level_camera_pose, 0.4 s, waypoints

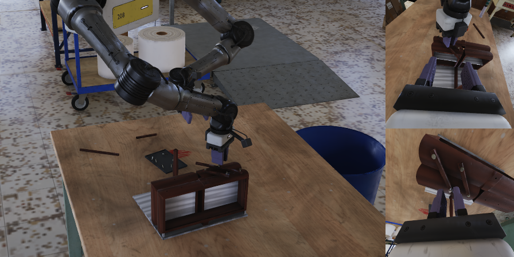R 108 976 1663, 0 100 0, -49 0 -87, 18. L 37 900 1812, 40 36 -84, -90 0 -43, 54. Base. Camera 1174, 1 46 89, 100 -2 0
R527744666500600500451500413018 L509725703540536416410500457054 B500500500

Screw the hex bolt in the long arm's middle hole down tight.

R527745666500600500489500401021
